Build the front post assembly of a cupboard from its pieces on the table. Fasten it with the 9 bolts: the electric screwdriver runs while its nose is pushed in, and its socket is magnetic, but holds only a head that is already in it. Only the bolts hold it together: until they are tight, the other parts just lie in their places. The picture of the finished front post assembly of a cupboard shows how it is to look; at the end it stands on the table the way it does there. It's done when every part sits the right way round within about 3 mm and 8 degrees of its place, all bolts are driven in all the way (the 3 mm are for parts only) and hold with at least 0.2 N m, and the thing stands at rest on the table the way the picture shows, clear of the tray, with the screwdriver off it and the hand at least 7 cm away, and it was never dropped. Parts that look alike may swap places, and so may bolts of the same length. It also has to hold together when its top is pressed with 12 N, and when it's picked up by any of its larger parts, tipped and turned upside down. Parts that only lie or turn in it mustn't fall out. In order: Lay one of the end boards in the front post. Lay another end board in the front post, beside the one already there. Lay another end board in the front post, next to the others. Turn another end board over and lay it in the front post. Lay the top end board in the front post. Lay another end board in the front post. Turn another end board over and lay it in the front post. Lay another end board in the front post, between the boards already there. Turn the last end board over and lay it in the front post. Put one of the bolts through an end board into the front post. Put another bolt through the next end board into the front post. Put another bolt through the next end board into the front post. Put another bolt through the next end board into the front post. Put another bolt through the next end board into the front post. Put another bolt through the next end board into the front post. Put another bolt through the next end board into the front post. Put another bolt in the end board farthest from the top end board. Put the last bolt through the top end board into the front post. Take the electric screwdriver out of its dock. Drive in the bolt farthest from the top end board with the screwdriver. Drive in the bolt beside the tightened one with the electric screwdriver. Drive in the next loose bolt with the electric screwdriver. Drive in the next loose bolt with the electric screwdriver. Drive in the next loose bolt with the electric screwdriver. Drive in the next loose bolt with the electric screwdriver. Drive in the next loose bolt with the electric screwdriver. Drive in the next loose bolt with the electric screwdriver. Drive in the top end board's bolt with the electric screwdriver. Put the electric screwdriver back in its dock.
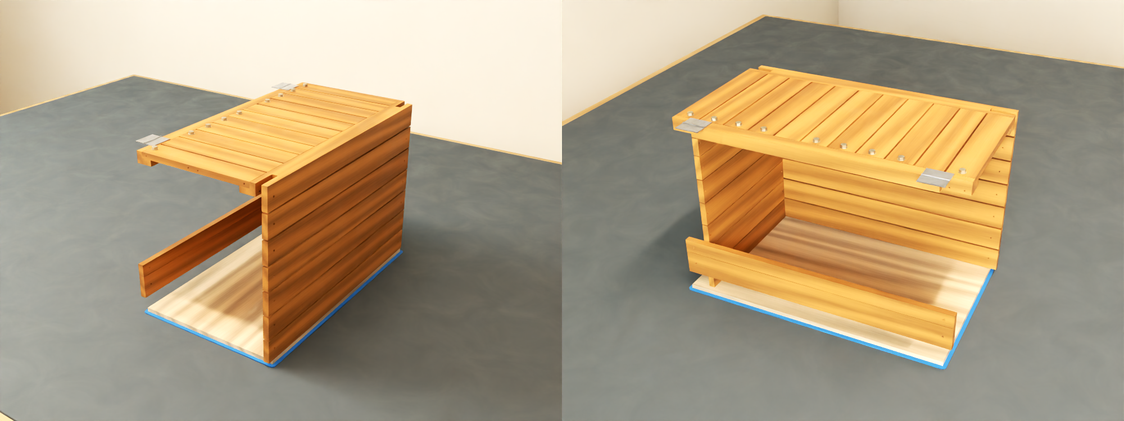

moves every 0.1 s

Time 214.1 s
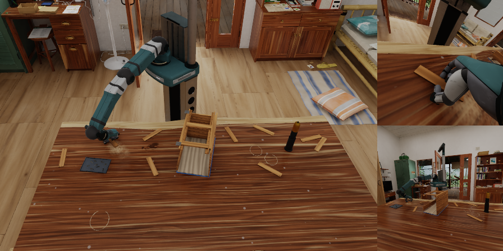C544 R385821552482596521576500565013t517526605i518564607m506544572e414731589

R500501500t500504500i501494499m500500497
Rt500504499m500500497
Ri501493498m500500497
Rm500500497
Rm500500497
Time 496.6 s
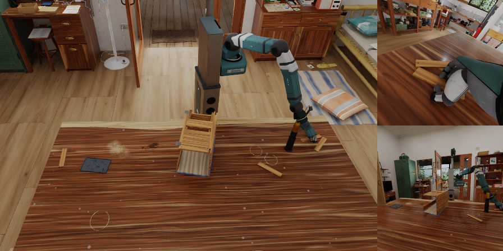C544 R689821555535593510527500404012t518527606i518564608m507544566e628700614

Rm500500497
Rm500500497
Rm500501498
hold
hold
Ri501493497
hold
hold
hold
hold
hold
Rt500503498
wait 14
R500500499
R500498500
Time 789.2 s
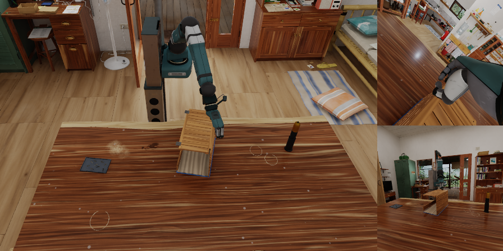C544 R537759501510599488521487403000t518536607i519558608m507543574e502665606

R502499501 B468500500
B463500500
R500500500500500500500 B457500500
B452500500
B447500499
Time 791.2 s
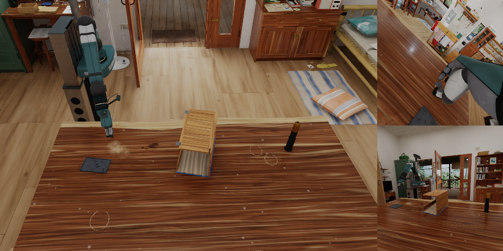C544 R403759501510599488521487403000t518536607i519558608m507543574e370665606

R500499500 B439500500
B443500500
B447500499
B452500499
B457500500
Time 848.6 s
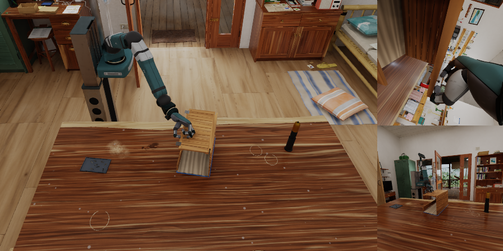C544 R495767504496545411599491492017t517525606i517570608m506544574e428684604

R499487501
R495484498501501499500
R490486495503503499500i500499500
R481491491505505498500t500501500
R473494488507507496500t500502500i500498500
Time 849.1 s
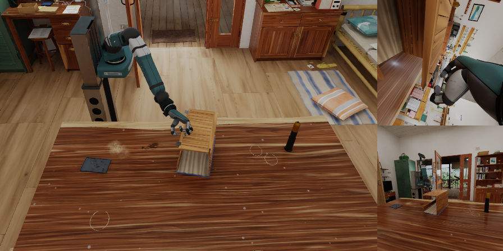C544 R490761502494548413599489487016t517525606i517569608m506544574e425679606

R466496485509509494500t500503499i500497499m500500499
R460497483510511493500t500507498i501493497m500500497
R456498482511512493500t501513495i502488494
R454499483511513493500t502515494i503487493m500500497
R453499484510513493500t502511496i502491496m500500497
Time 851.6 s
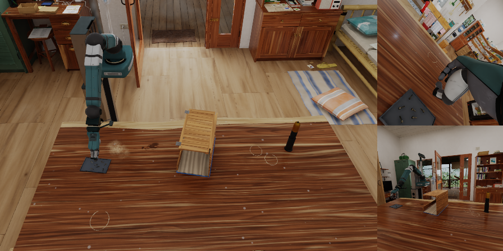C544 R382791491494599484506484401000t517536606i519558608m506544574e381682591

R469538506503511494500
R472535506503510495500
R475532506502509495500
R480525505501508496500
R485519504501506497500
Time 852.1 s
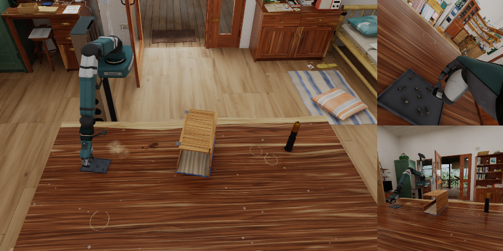C544 R369809495501599489487489401000t517536606i519558608m506544574e374693586

R492511503
hold
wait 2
R499500500
hold
hold
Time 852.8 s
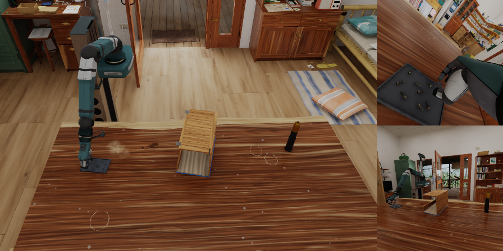C544 R367812495502599490484490402000t517536606i519558608m506544574e373695586

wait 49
R501501500
R506506500500499500500
R510511500500498500500
R509512500
R506511500
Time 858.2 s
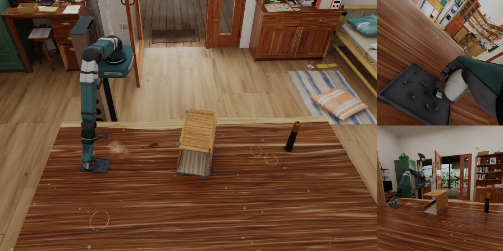C544 R370816495502599490486490401000t517536606i519558608m506544574e374697585

R503509499
R501508499
R500508499
R499507499
hold
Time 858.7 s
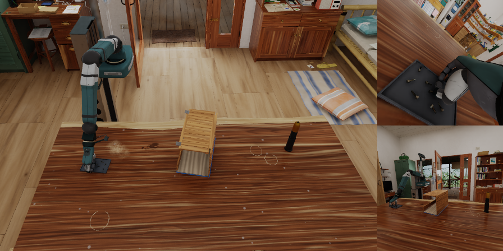C544 R370820495502599489486490402000t517536606i519557607m506544574e375701583

hold
hold
R500502501
Ri499501501
hold
hold
hold
hold
hold
Ri499502502
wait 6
Rt500502500i500499502
Rt500504500i500496501
Rt500504500i500495500
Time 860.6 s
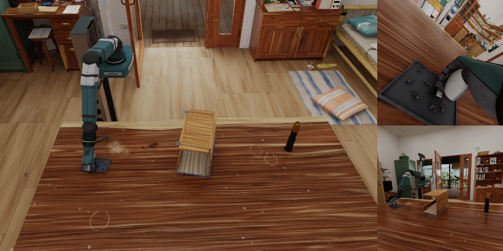C544 R370819494502599489486489402000t517538606i519555608m507544574e375701583

Rt500504500i501495499
Rt500504500
Rt500500499i500499499
Rt500500498i500498499m500500498
Rt500502498i500497499m500500497
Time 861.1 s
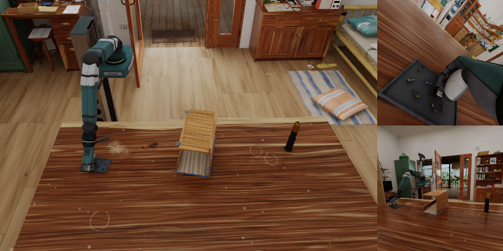C544 R370820495502599489486490402000t517539606i519553607m507544573e375702583

Rm500500497
Rm500500497
Rm500500497
Rt501502499
hold
hold
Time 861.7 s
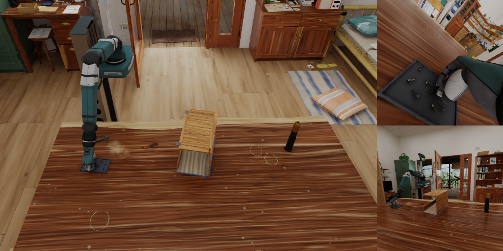C544 R370820495502599489486490402000t518539606i519552608m507544568e375701583

hold
Rt500502499
hold
R500499500i500499499m500500501
R500497500t500501500
R500495500
R500494500m500500501
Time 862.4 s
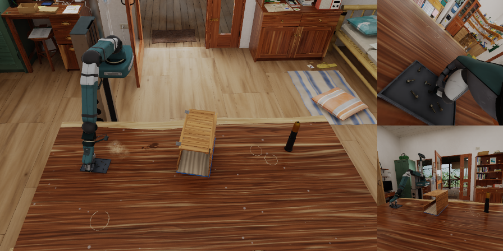C544 R370819495502599490486490402000t518539606i519552608m507544569e375701584

R500493500m500500502
R500494500i500499500
hold
hold
hold
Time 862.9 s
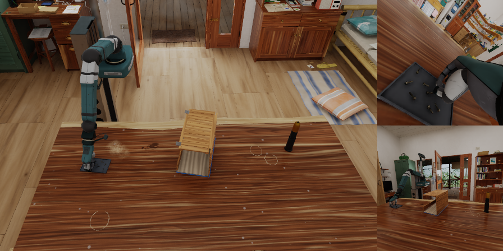C544 R370817495502599490486490402000t518539607i519552608m506544571e375699584

hold
Rm499500501
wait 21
R500498500
R501492499
R503484499500498501500
R510475498499496502500
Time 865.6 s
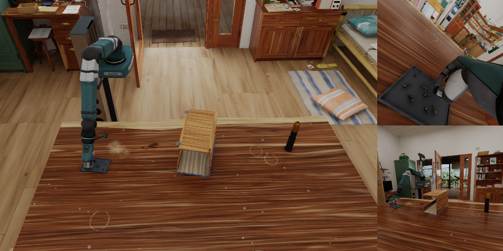C544 R371812494501599489488490401000t518539607i519552608m506544572e375696585

R517469496498493504500
R524464495498491505500
R530460495497489506500
R532458495497488506500
R532459496497488506500
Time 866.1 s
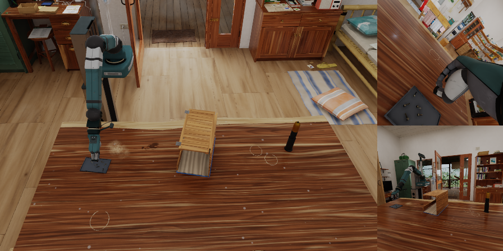C544 R385792491494598484508484402000t518539607i519552608m506544572e382683590

R531460498496489506500
R531460499496489506500
R533461499496488506500
R535463499496488507500
R539466499495487507500
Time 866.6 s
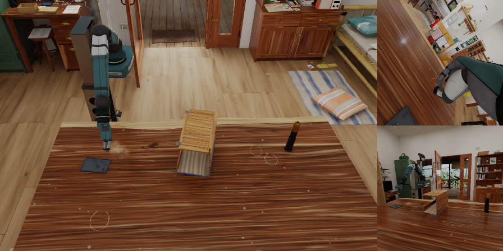C544 R402771490486596474531479407000t518539607i519552608m506544572e389672597

R542471500494486508500
R543479502494486508500
R543487504493486508500
R544493504493485508500
R545498505493485508500
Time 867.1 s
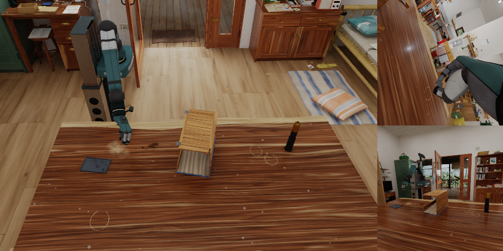C544 R424762490480589458558476422000t518539607i519552608m506544572e397668601

R546501507492486508500
R547501509492486508500
R547500511492486508500
R547500511491486508500
R547501512491486508500
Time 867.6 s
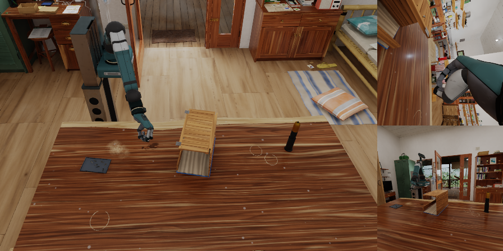C544 R448762493481578440580477444000t518539607i519552608m506544572e407670603

R547501513491486507500
R547501515490486507500
R546501517490487507500
R545500518490487507500
R545499519489487507500
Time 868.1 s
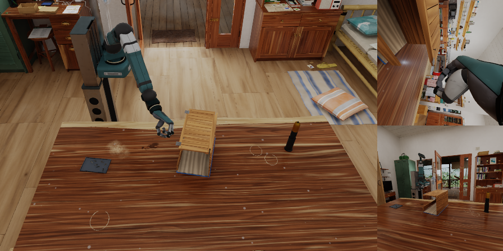C544 R473762500487563424593482469000t518540607i519552608m506544572e417673605

R544500521489487507500
R542500521489488507500
R537500519490490506500
R531501516492491504500
R524503513494493503500
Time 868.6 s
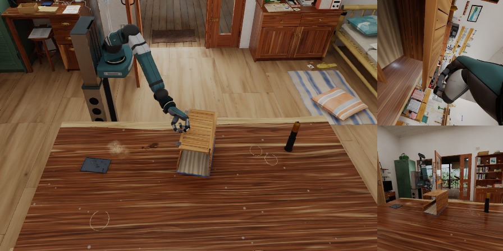C544 R493761509497548412599489490000t518540607i519552608m506544572e425676608

R518505510496495502500
R511508506497497501500
R504509503
R501510501
R500510501
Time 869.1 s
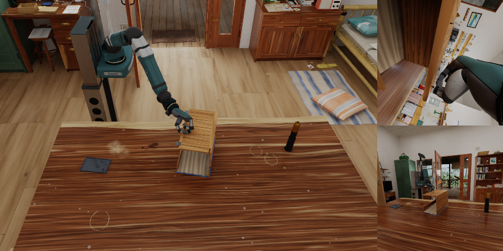C544 R496766511499544410599491494000t518540607i519552608m506544572e428680608

R501506501
hold
hold
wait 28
R499501500
hold
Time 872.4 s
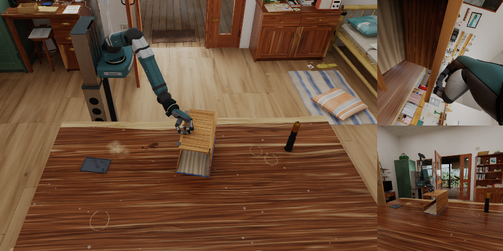C544 R497767511499544410599491494000t518540607i519552608m506544572e429681607

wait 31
R500500499
hold
hold
hold
hold
hold
hold
hold
hold
hold
hold
hold
hold
hold
hold
hold
hold
hold
hold
hold
hold
hold
hold
hold
hold
hold
hold
hold
hold
hold
R500501501
hold
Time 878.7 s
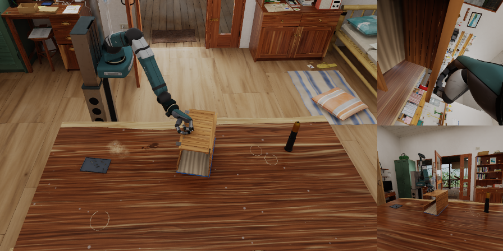C544 R497767511499544410599491494000t518540607i519552608m506544572e429681607

hold
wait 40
Ri500499500
Rt500498500i500502500
Rt500495500i499504500
Rt500489500i499512500
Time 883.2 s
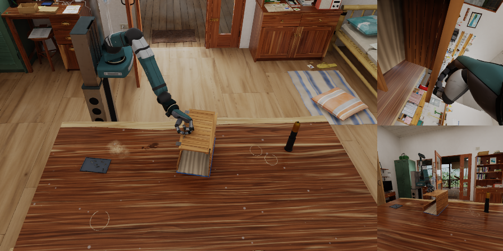C544 R497767511499544410599491494000t518536607i519555608m506544572e429681607

Rt499488499i498516500m500500501
Rt499490500m500500502
Ri499506499
hold
hold
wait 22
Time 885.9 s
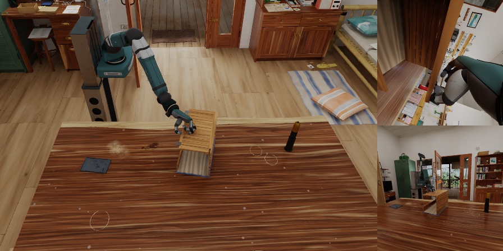C544 R497767511499544410599491494017t517525606i517570607m506544574e429681607

R500498500
R500496500
R500492500
R500489500
R500485501
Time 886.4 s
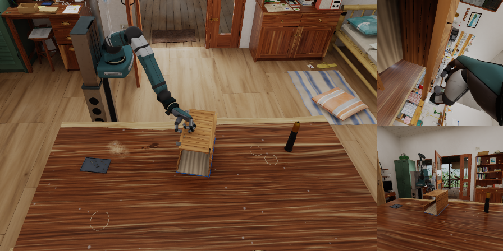C544 R497763511499544410599491494017t517525606i517570607m506544574e428679608

R500485501
R500491500
hold
hold
hold
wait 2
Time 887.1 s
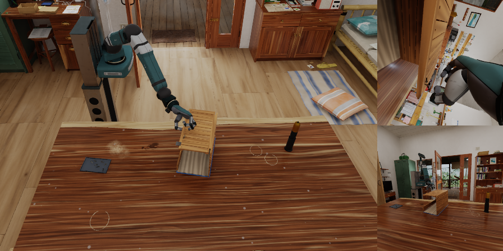C544 R497760511499544410599491494017t517525606i517570607m506544574e427677609

hold
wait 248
R500499500501500500500i500499500
R500499499504501499500
R499499498507503497500t500501500
R499500497510504496500t500504499i500497499m500500499
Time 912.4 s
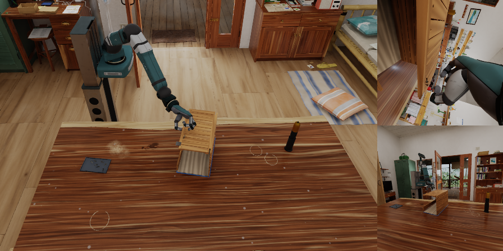C544 R496760511498551414599488491016t517525606i517569607m506544574e427676609

R499499497512505495500t501508498i501493498m500500497
R499499496514506494500t501512496i502489496
R498498496515507494500t501511496i502490496m500500497
R498498496515508494500t500496502i499504502m500500503
R498498496515508494500t500493503i499506504m500499503
